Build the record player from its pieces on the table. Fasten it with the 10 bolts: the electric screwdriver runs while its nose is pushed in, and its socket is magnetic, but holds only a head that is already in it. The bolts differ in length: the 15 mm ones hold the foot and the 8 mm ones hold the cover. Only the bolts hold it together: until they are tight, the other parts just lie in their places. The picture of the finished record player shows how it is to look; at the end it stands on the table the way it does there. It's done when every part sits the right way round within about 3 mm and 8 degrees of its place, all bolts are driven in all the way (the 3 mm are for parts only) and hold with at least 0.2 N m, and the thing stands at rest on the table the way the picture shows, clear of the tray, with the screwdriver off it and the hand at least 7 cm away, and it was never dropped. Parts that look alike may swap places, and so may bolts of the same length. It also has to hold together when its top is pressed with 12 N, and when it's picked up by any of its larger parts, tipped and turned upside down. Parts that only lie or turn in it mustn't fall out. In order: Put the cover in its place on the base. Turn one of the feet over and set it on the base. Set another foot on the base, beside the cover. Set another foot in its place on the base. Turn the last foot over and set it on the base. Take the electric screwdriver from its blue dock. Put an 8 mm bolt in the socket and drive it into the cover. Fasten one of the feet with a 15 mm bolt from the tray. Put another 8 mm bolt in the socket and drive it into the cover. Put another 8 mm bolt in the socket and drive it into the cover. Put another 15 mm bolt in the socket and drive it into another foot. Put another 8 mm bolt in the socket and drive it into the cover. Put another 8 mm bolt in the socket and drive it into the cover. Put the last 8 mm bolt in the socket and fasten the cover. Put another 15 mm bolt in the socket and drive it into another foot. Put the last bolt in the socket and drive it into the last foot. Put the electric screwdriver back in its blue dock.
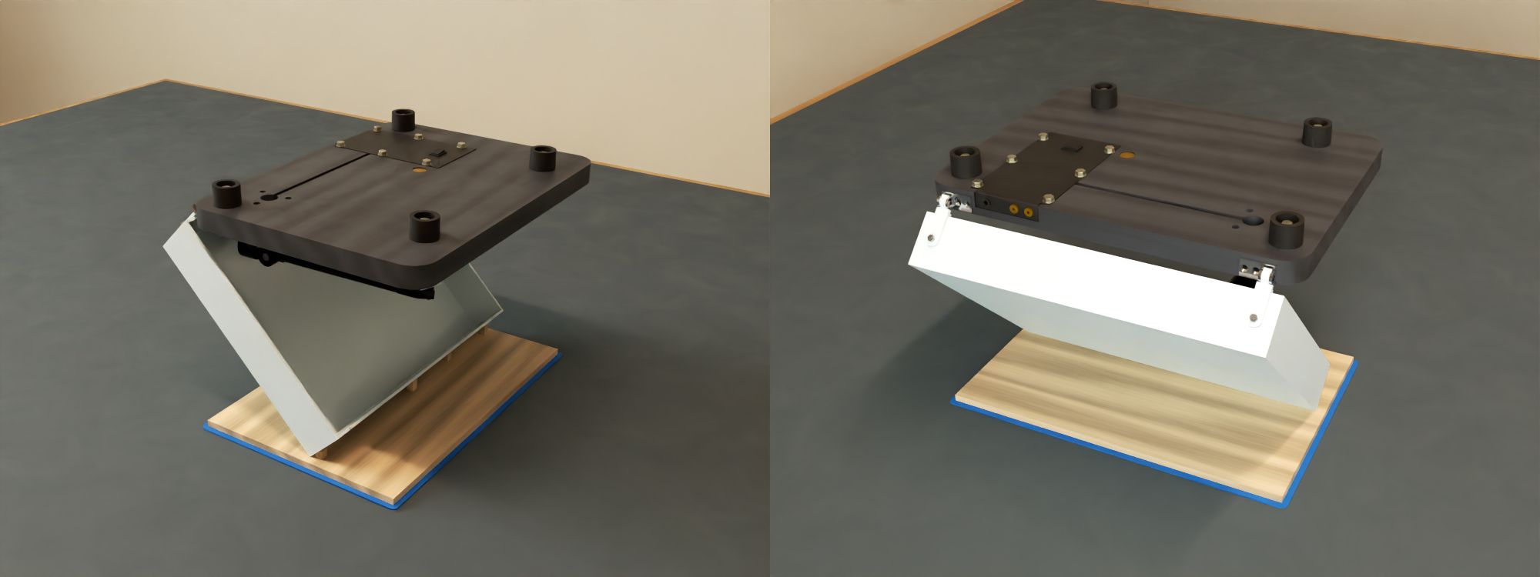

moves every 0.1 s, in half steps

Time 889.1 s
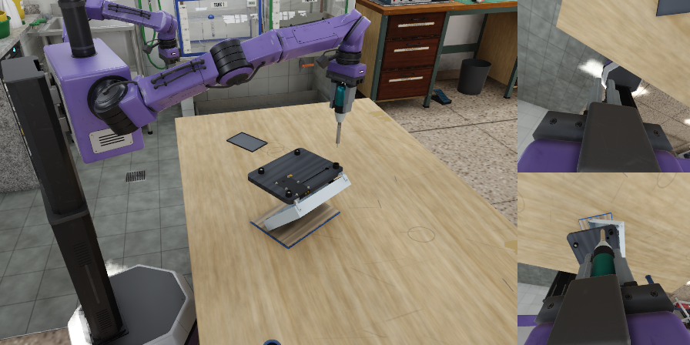C533 R558623513494600493568499426035e484579485 L414645639500600499552499415011e334574646

R496500452 L529498485500506500500
Le528450474
R492492503 L500504507e524436457
L498500504
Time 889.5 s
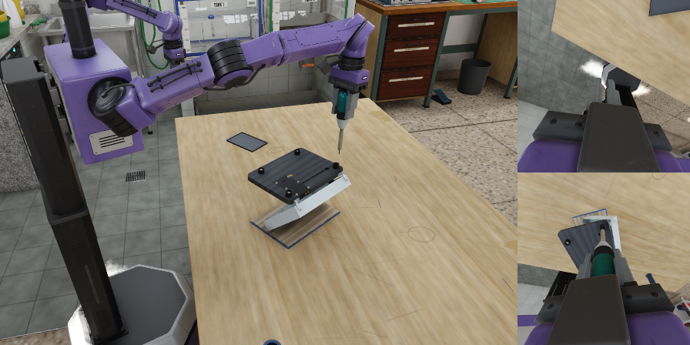C533 R557624507494600494565499424035e483577478 L418645637500600499550499413011e340563641

R501498497
hold
hold
hold
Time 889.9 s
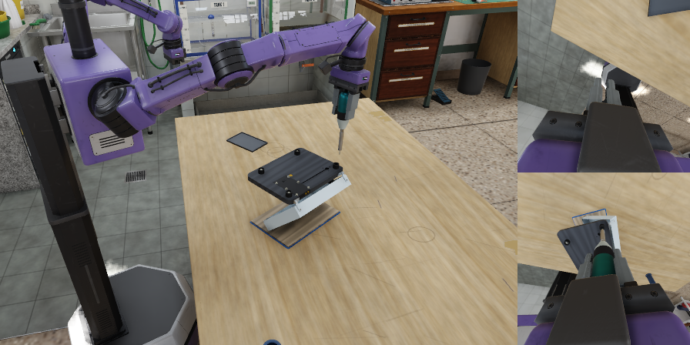C533 R558624506494600495565500424035e483577478 L418644636500600499550500413011e342558638

hold
hold
hold
hold
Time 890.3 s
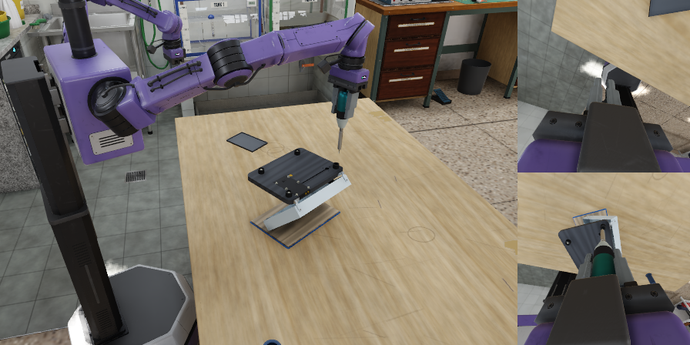C533 R558624506494600494565499424035e483577478 L418644637500600499550499413011e341558638

hold
hold
hold
hold
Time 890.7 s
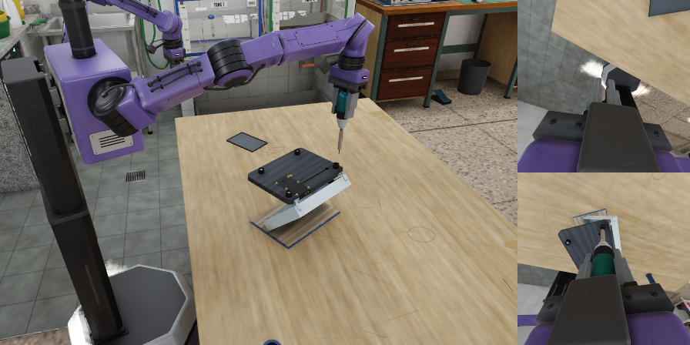C533 R558624507494600494565499424035e483577478 L418644637500600499550499413011e341558638

hold
hold
hold
hold
R498502501
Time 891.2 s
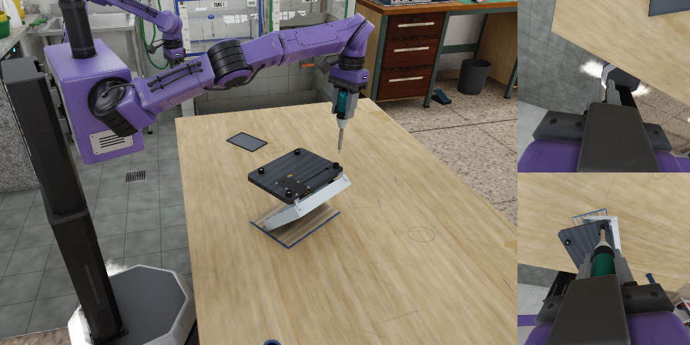C533 R558624506494600494565499424035e483577478 L418644637500600499550499413011e341558638

R497508499
R497516499
R497522499
R498522501
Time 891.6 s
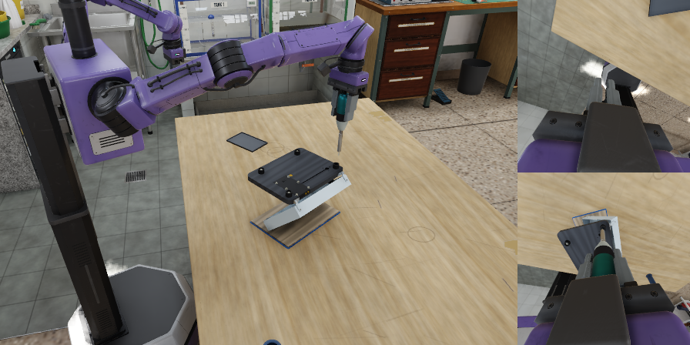C533 R557626506494600494565499424035e483577477 L418644637500600499550499413011e341558638

R498518501
R498512501
hold
hold
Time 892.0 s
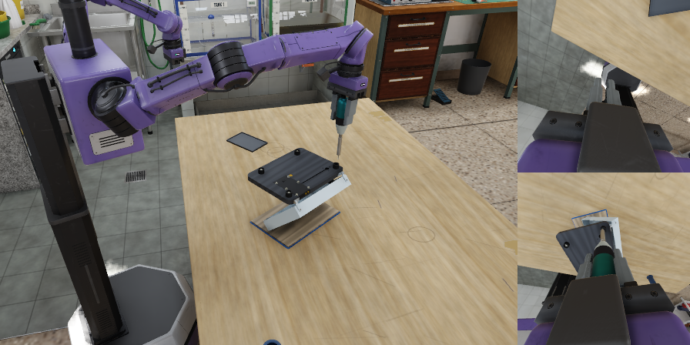C533 R557629507494600494565499424035e484577477 L418644637500600499550499413011e341558638

hold
hold
hold
hold
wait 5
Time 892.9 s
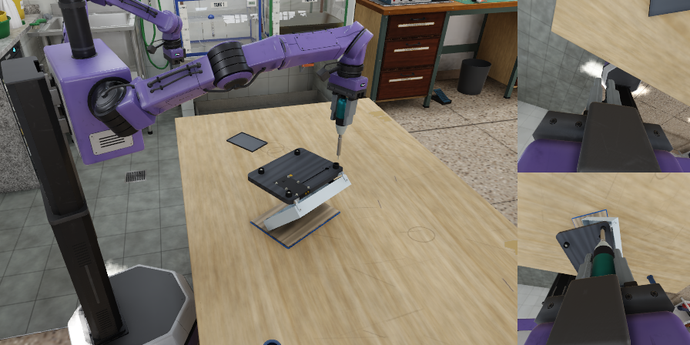C533 R557629507494600494565499424035e484577477 L418644637500600499550499413011e341558638

hold
hold
hold
hold
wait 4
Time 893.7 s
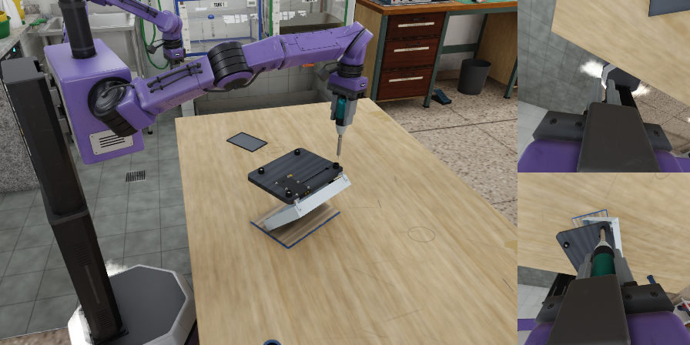C533 R557629507494600494565499424035e484577477 L418644637500600499550499413011e341558638

hold
hold
hold
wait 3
R496500498
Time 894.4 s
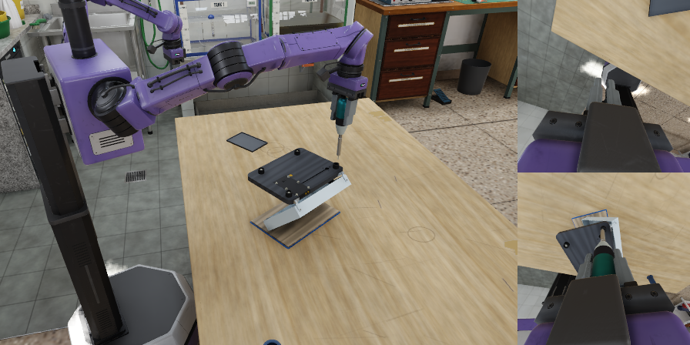C533 R557629507494600494565499424035e484577477 L418644637500600499550499413011e341558638

R495502496
R494504495
R493504493
R493506493
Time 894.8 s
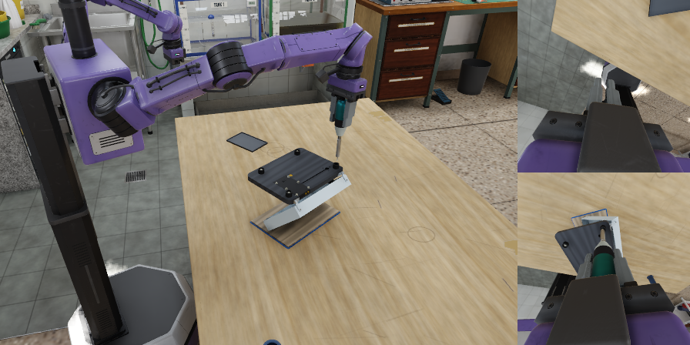C533 R557630506494600494565499424035e483577475 L418644637500600499550499413011e341558638

R494508495
R495508496
R497510499
R501506502
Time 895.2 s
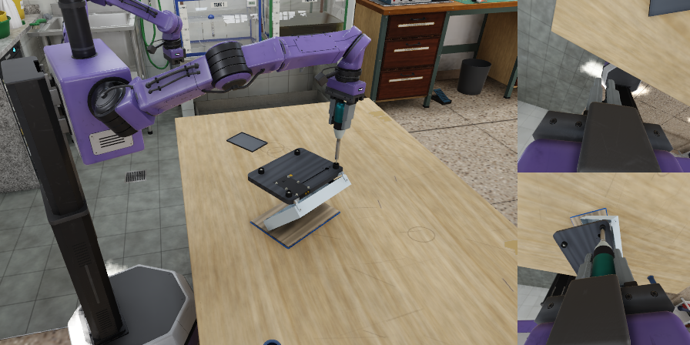C533 R556631505494600494565499424035e483577473 L418644637500600499550499413011e341558638

R506504501
R506500505
R503498508
R497498509
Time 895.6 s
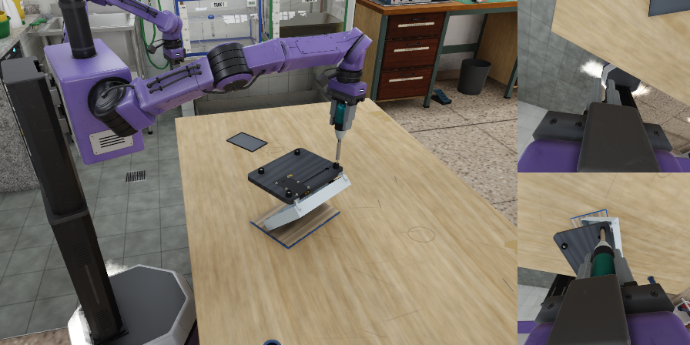C533 R557632506494600494565499424035e484578475 L418644637500600499550499413011e341558638

R492498506
R488496501
R488496496
R490494492
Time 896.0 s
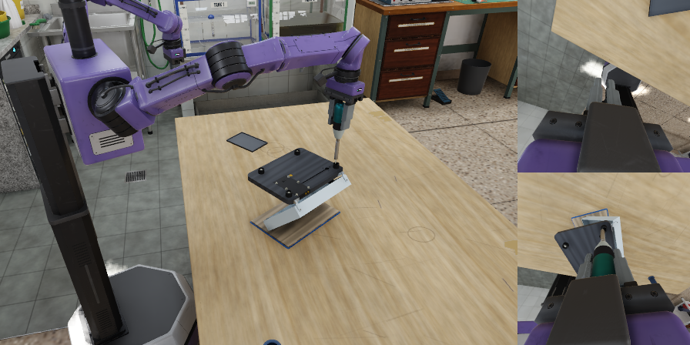C533 R556632506494600494565499424035e483576473 L418644637500600499550499413011e341558638

R493496490
R498496489
R502496489
R506498491
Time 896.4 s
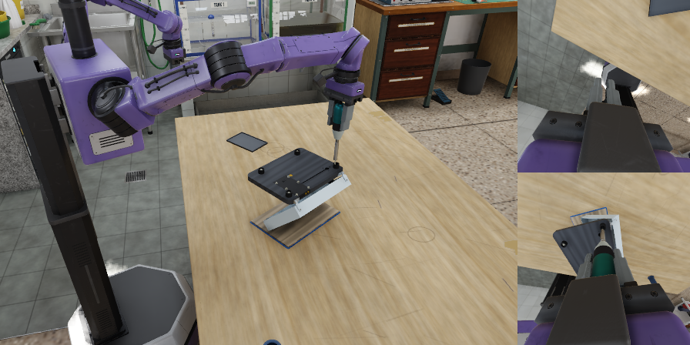C533 R555632505494600494565499424035e483576472 L418644637500600499550499413011e341558638

R509498492
R511498498
R511498502
R507498507
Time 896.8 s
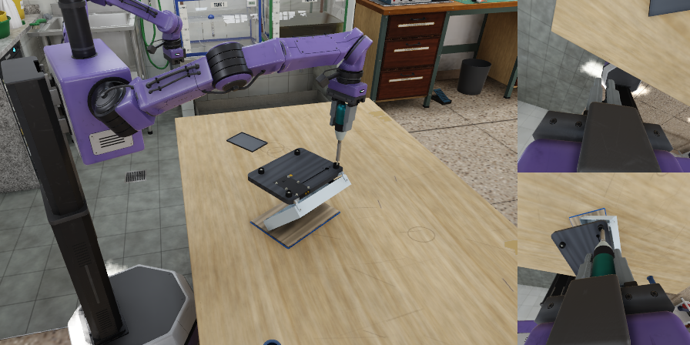C533 R557632504494600494565500424035e483577473 L418644637500600499550499413011e341558638

R505498511
R501496512
R495496511
R491496508
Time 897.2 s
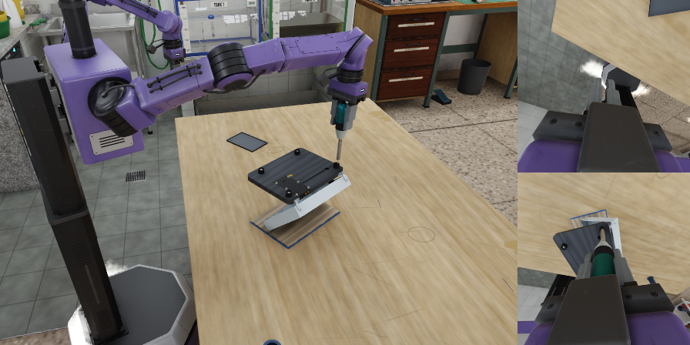C533 R557632506494600494565499424035e484578475 L418644637500600499550499413011e341558638

R489498505
R488496501
R489498498
R491498494
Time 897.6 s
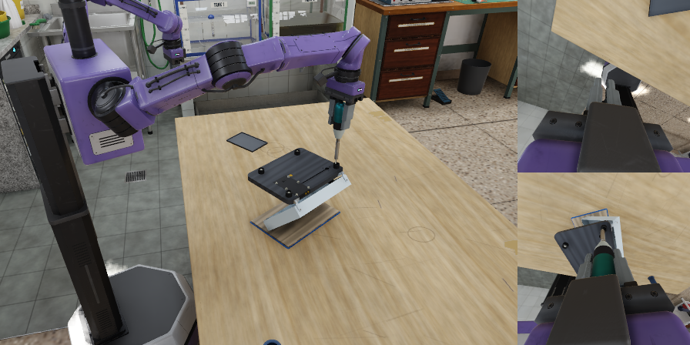C533 R556632506494600494565499424035e483576474 L418644637500600499550499413011e341558638

R493498490
R498496489
R500496490
R504496492
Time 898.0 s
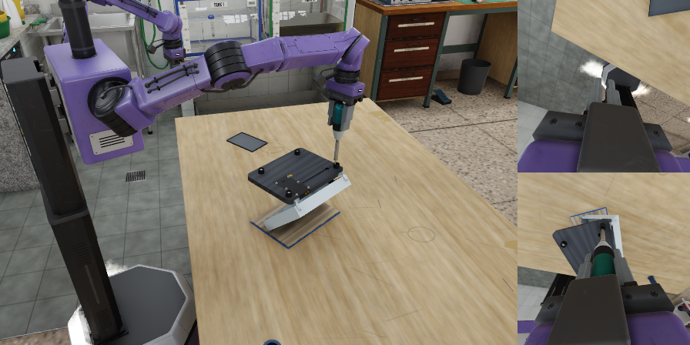C533 R555632505494600494565499424035e483576472 L418644637500600499550499413011e341558638

R508498494
R509498499
R508498502
R506498505
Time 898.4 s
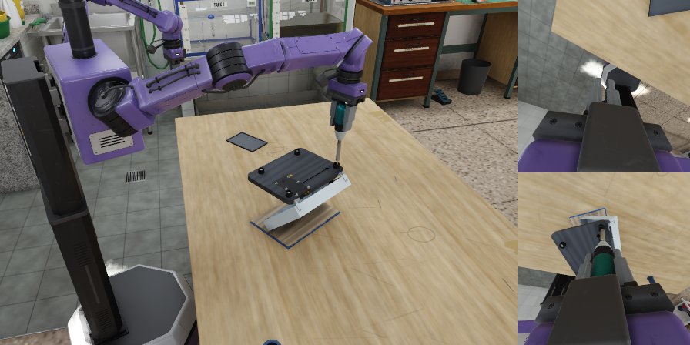C533 R557632504494600494565500424035e483577473 L418644637500600499550499413011e341558638

R503496508
R498496508
R495496506
R494498502
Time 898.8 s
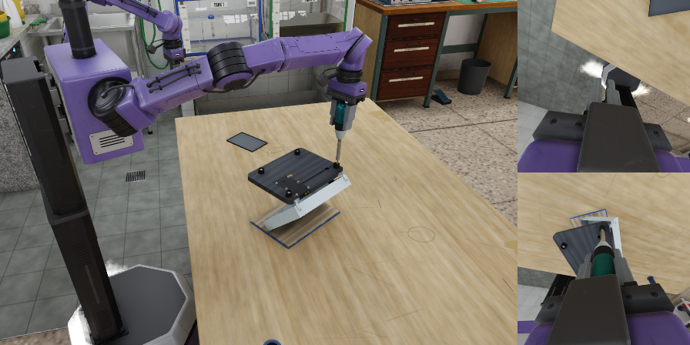C533 R557632506494600494565499424035e484577475 L418644637500600499550499413011e341558638

R494498499
hold
R496500498
hold
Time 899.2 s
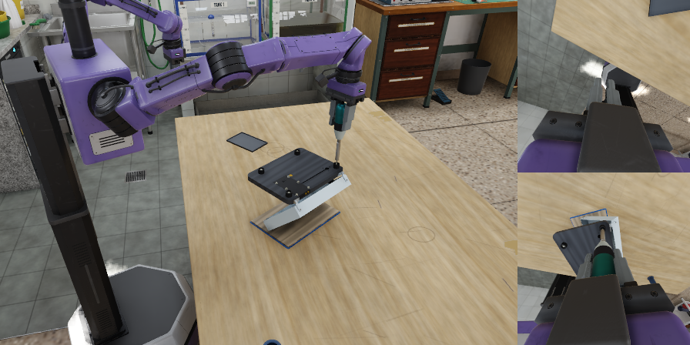C533 R556632505494600494565499424035e483577474 L418644637500600499550499413011e341558638

R497500499
R498500501
R498500501
R498502501
R500502500
